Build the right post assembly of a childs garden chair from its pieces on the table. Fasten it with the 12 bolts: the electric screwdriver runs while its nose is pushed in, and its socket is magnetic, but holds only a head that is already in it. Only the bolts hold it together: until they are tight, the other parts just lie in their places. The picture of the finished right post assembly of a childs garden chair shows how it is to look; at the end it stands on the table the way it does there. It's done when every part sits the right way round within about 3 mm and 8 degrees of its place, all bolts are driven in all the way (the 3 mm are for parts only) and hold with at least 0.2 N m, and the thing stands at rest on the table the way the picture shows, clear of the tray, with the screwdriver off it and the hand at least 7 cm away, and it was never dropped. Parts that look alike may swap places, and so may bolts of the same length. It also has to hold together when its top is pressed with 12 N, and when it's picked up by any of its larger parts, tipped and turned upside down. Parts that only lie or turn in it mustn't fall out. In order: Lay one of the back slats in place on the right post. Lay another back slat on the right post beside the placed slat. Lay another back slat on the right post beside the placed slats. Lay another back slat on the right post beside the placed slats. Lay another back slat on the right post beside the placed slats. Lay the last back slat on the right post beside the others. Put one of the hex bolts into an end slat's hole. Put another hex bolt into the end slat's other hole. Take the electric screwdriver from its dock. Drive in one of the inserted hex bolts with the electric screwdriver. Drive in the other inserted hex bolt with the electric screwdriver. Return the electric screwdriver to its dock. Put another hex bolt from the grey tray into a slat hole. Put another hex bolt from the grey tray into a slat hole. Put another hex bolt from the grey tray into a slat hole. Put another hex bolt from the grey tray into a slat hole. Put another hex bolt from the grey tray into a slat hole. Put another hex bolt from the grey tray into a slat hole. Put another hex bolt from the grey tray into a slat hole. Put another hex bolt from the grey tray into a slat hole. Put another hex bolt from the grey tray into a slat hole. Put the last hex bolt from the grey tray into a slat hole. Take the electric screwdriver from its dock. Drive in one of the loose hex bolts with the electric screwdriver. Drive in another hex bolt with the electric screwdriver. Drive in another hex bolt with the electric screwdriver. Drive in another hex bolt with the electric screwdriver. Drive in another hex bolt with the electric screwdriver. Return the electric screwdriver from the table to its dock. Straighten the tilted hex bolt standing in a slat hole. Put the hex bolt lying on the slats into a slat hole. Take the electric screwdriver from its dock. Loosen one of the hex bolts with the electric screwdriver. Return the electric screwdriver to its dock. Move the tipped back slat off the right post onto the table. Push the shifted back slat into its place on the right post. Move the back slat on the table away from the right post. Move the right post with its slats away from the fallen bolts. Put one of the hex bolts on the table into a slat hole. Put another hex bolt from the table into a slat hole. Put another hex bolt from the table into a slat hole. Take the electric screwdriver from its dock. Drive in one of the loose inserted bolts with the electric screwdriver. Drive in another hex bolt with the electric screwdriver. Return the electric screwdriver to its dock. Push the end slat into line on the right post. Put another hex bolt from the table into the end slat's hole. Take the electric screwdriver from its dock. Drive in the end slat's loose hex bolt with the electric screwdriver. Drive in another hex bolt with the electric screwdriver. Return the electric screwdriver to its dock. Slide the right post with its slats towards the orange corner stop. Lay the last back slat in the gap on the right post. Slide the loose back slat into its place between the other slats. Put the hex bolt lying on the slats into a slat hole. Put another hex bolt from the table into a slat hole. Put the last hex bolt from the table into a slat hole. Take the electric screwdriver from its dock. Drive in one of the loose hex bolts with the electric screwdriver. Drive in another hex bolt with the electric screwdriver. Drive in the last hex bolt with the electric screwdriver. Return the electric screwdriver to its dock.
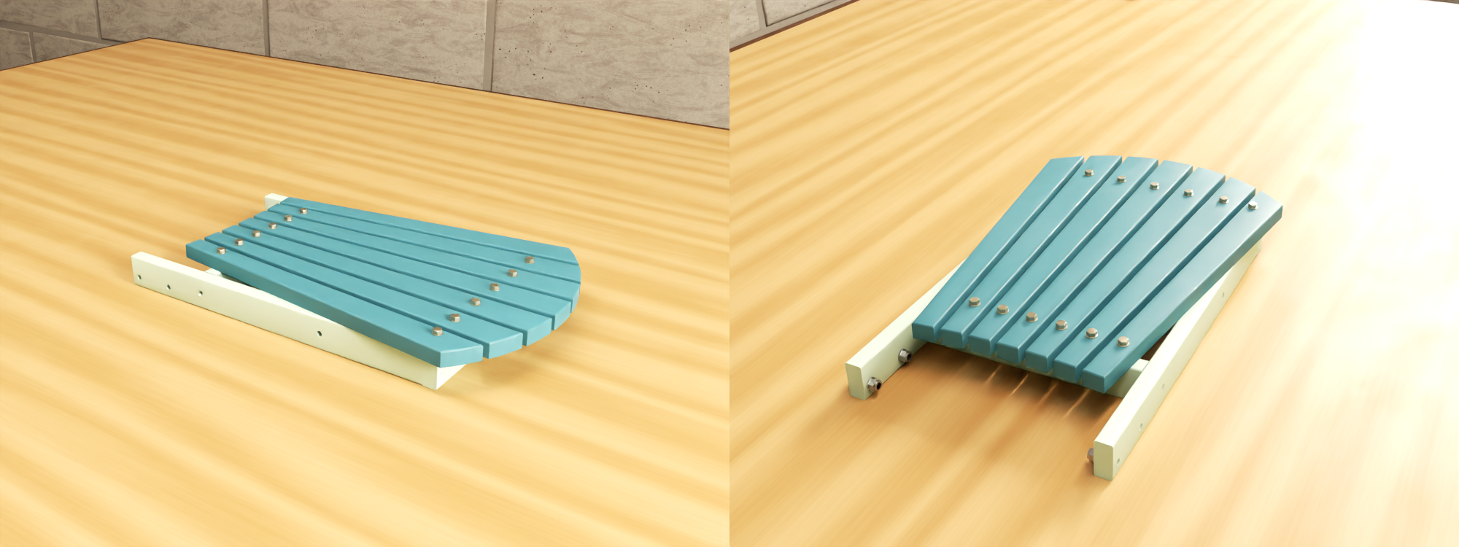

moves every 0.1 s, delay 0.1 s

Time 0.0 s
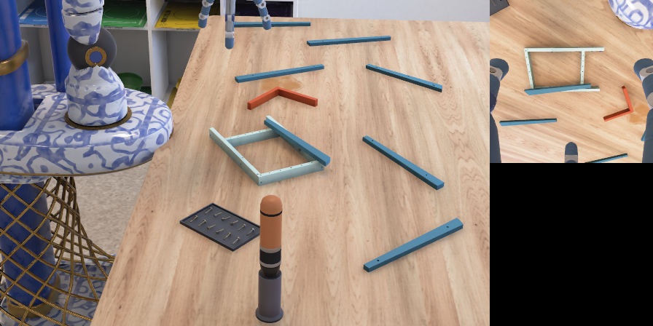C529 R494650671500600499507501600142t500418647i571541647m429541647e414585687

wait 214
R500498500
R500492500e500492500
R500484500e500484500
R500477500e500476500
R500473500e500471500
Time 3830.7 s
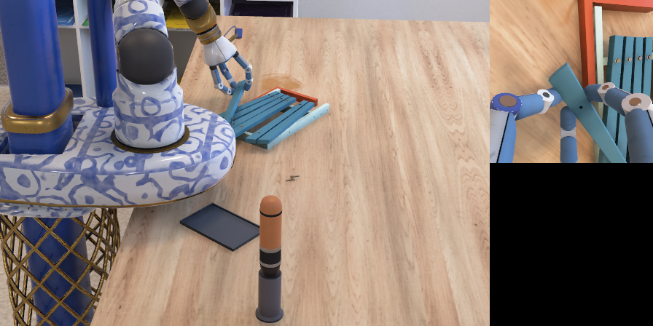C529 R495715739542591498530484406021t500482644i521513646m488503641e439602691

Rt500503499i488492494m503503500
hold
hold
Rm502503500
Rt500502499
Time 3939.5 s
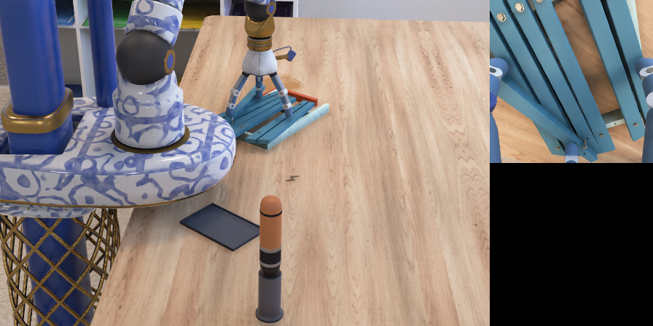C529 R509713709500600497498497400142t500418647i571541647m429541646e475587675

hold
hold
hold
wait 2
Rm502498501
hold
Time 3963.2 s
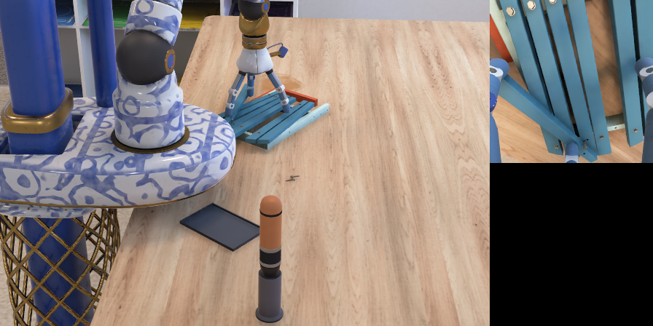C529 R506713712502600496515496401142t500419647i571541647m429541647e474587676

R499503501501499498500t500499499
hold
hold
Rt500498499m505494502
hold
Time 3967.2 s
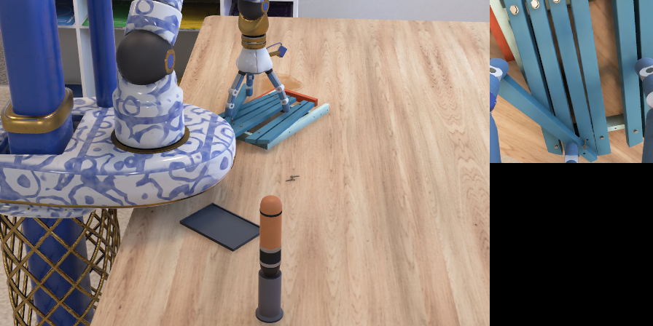C529 R506713712502600496516496401142t500418647i571541647m429541647e474587676

hold
hold
R500503500t500499500
hold
Rm505494503
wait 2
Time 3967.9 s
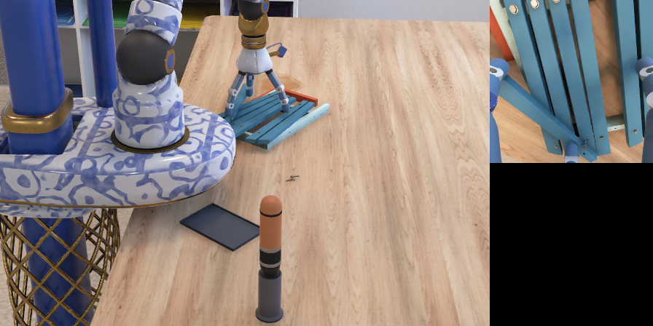C529 R506713712502600496516496401142t500418647i571541647m429541646e474587676

hold
hold
Rm505495503
hold
Rt500499499
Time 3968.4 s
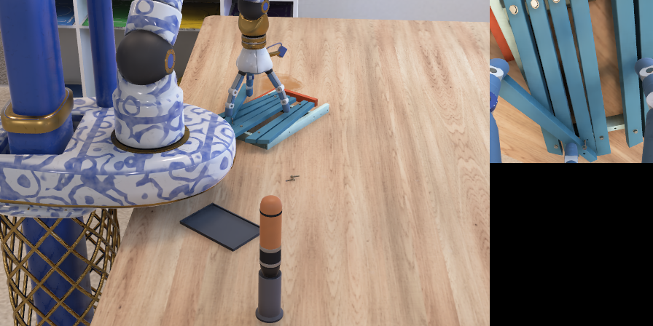C529 R506713712502600496516496401142t500418647i571541647m429541647e474587676

hold
hold
hold
hold
hold
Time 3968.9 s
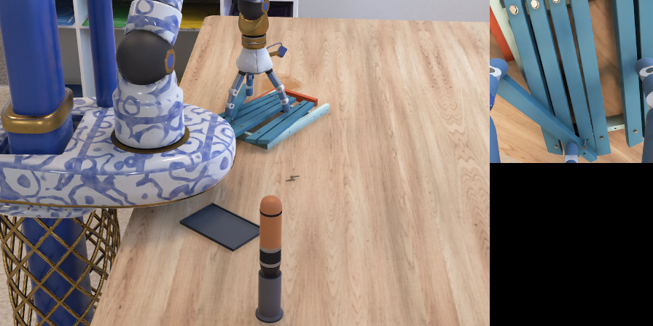C529 R506713712502600496516496401142t500418646i571541647m429541647e474587676

Rt500500501
Rt500501501
hold
hold
hold
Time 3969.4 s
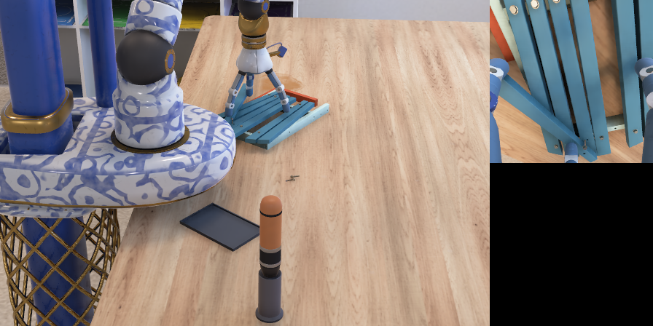C529 R506713712502600496516496401142t500419647i571541647m429541647e474587676

hold
Rt500499500
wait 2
Rt500500499
Rm505496502
hold
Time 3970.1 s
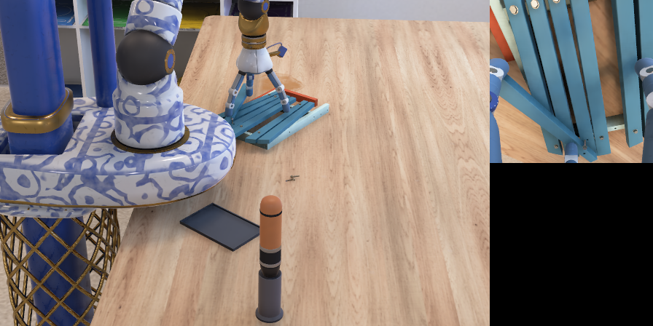C529 R506713712502600496516496401142t500418647i571541647m429541647e474587676

hold
hold
R499503500
R499503501502499498500
hold
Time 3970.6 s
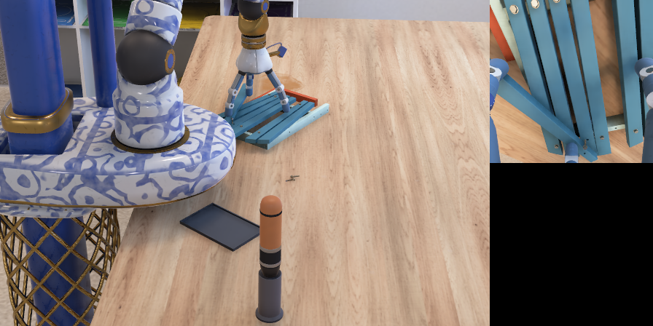C529 R506713712502600496516496401142t500419646i571541647m429541646e474587676

R499504501502499497500
hold
R499504500t500499500
Rm504495503
hold
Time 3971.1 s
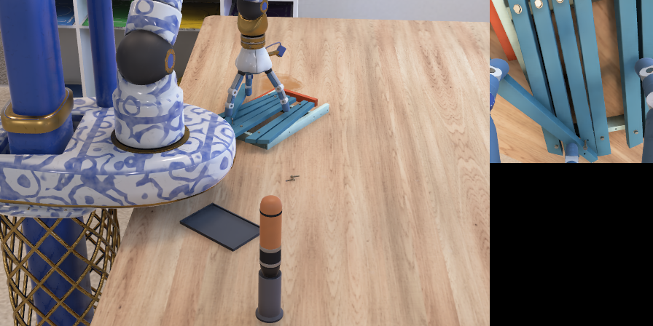C529 R506713712502600497517496402142t500418647i571541647m429541646e474587676

Rt500499500
Rm504495503
hold
Rt500499500
Rm504494502
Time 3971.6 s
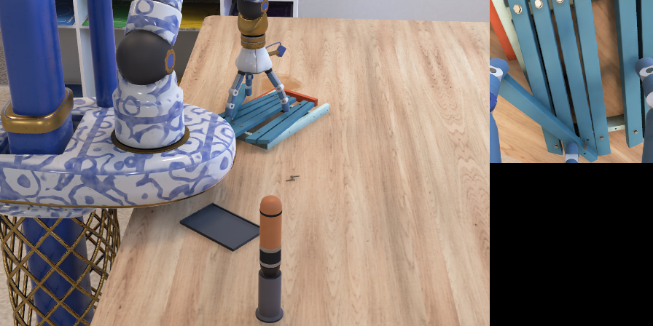C529 R506713712502600496517496402142t500418647i571541647m429541647e474587676

hold
hold
Rm504495502
hold
Rm504495502
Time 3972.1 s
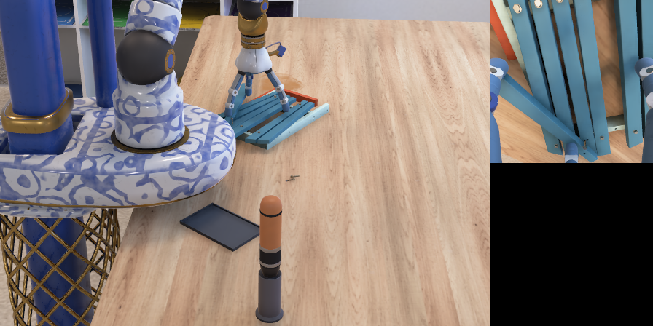C529 R506713712502600497517496402142t500418647i571541647m429541647e474587676

hold
hold
Rt500499499
hold
hold
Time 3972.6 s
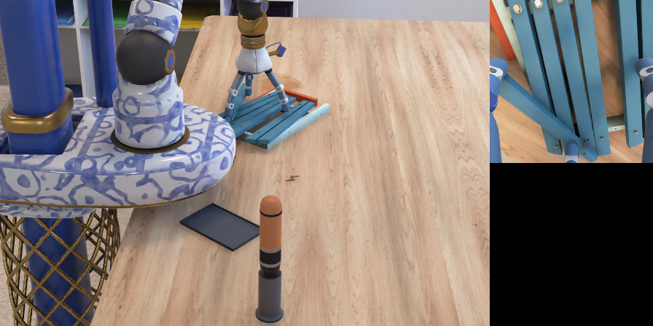C529 R506713712502600497517496402142t500418646i571541647m429541647e474587676

hold
hold
Rt500500499
Rt500500499
Rt500500501m505494502
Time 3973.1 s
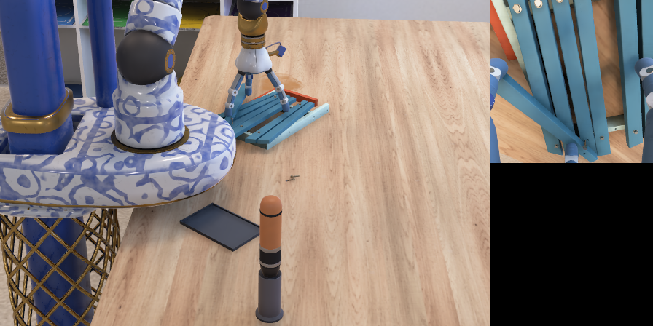C529 R506713712502600496517496402142t500418646i571541647m429541647e474587676

Rt500500501
hold
hold
hold
hold
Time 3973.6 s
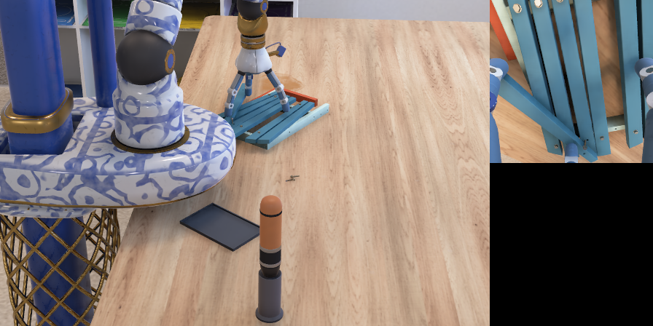C529 R506713712502600497517496402142t500418647i571541647m429541646e474587676

hold
hold
hold
hold
Rm505494503
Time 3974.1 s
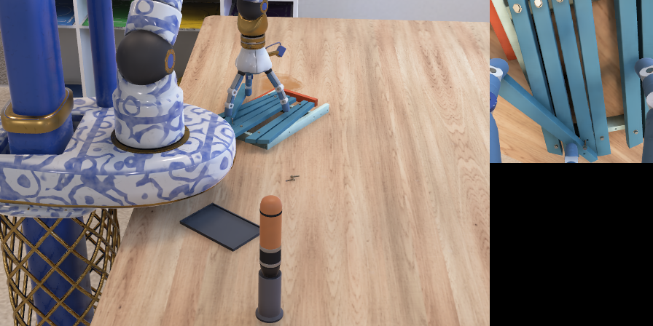C529 R506713712502600497517496402142t500418647i571541647m429541646e474587676

hold
hold
hold
Rm505494504
hold
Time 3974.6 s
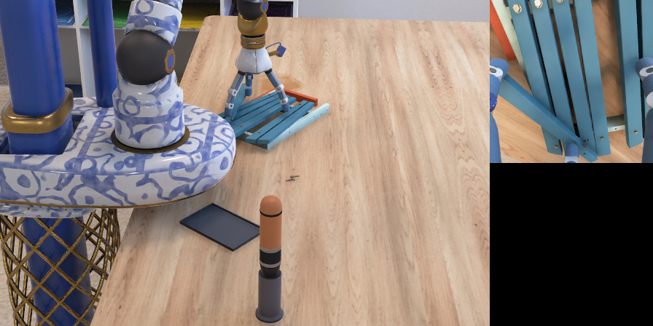C529 R506713712502600497517496402142t500418647i571541647m429541646e474587676

hold
hold
hold
Rm505495502
hold
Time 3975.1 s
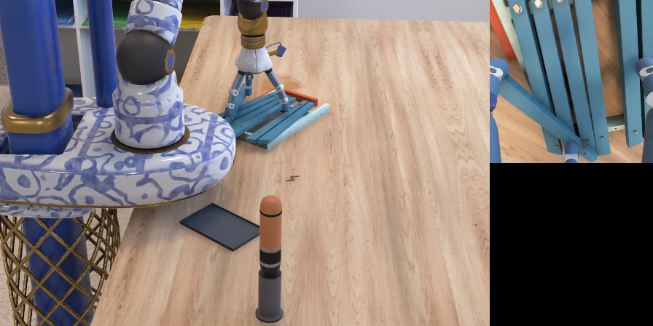C529 R506713712502600496517496402142t500418647i571541647m429541647e474587676

hold
hold
Rt500499499
hold
hold
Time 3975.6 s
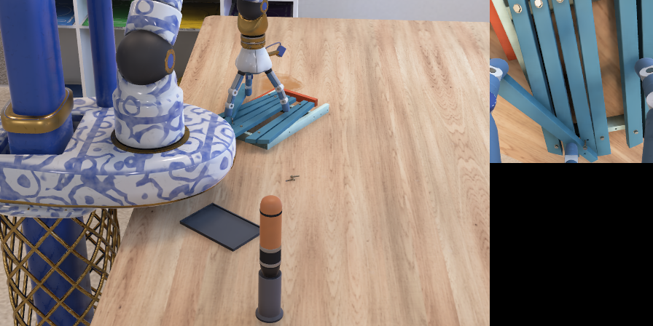C529 R506713712502600496517496402142t500418646i571541647m429541647e474587676

hold
hold
hold
R499504500502499498500
R499504501
R499504501502499497500t500500501
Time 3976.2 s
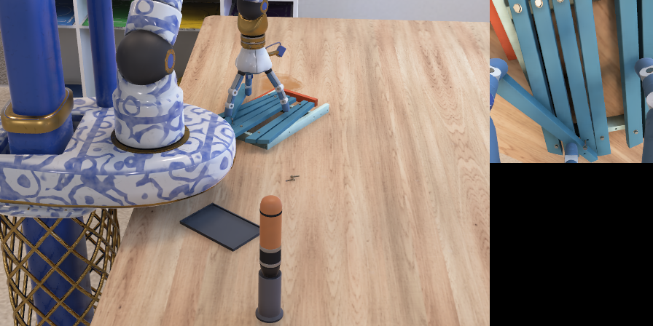C529 R506713712502600497518496402142t500418646i571541647m429541647e474587676

R498504501502499497500m506495502
hold
hold
hold
Rt500500499
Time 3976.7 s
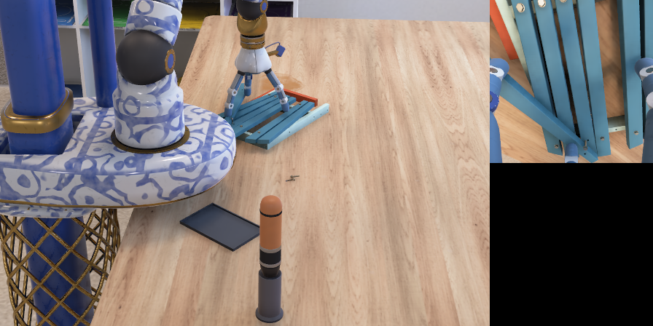C529 R506713713502600497519497402142t500418647i571541647m429541646e474587676

hold
Rm506494503
hold
Rt500499500
hold
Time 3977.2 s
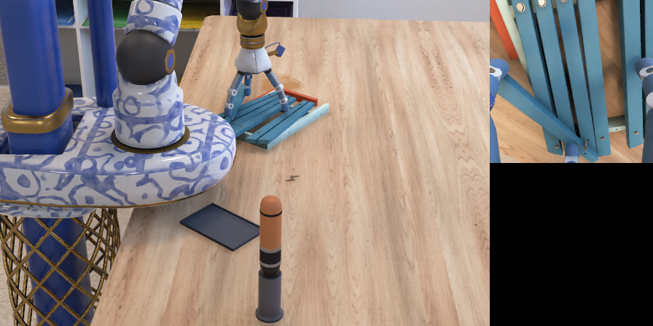C529 R506713713502600497519496402142t500419646i571541647m429541646e473587676

hold
hold
Rm506494504
hold
hold
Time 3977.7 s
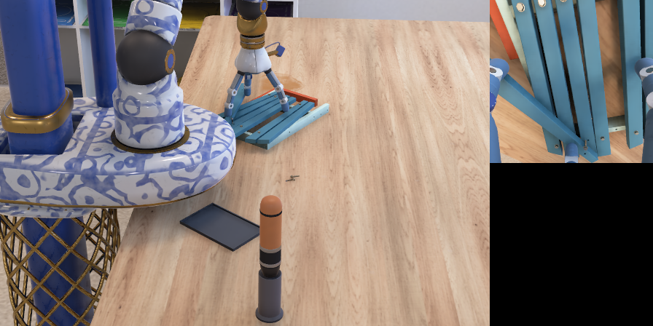C529 R506713713502600497519496402142t500419647i571541647m429541646e474587676

Rt500498499
hold
hold
hold
Rm506494502
